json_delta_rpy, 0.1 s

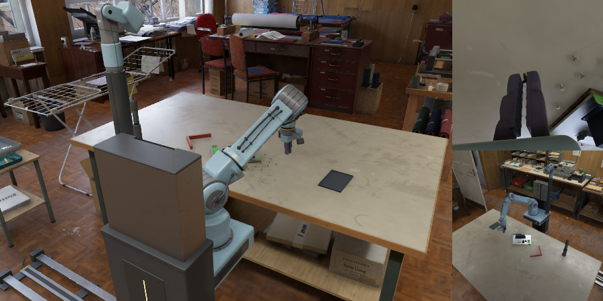R 667 -13 820, 3 -4 -100, -95 32 -4, 6. Base. Camera -696 -570 1543, 75 49 -44, 54 -84 -2

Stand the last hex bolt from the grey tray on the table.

{"arm": {"position": {"x": 2.9, "y": 14.1, "z": -1.1}, "rotation": {"roll": 2.5, "pitch": -1.2, "yaw": -2.8}, "grip": 0.00}}
